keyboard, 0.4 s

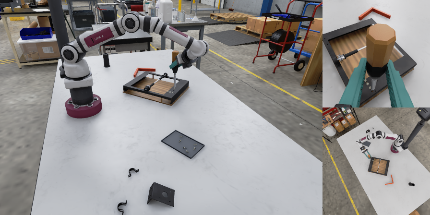R 74 379 1027, -33 58 75, 91 -1 42, 30. Camera 575, 1 52 86, 100 -1 0

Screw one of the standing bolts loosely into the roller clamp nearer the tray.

> a22 r3 w3 k3 q14 l7 x30
